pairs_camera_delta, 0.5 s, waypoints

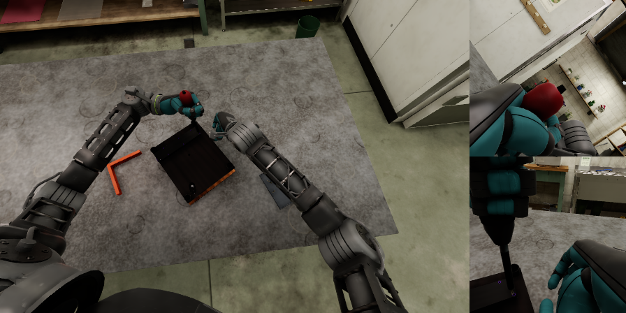R -79 -92 726, -49 31 81, 2 -93 37, 6, tips 18 32 107, 18 63 107, 7 43 74, -10 40 66. L -99 -111 570, 66 68 -30, -75 63 -21, 0, tips 35 -61 104, 19 -36 71, 5 -34 70, -9 -32 64. Base. Camera 739, 0 -36 -93

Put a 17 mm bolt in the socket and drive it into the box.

R: position x=+0 y=+0 z=+0 rotation rx=-0.1 ry=+0.0 rz=+0.0 grip=-1 thumb thumb_x=+0 thumb_y=+0 thumb_z=+0 index index_x=+0 index_y=+0 index_z=+0 middle middle_x=+0 middle_y=+0 middle_z=+0 ring ring_x=+0 ring_y=+0 ring_z=-1 | L: position x=+1 y=+1 z=+3 rotation rx=+0.3 ry=-0.2 rz=+0.1 thumb thumb_x=-1 thumb_y=-2 thumb_z=-1 index index_x=+2 index_y=-11 index_z=-14 middle middle_x=+1 middle_y=-9 middle_z=-12 ring ring_x=-1 ring_y=-10 ring_z=-10 | base forward=+0 left=+0 turn_left=+0.0
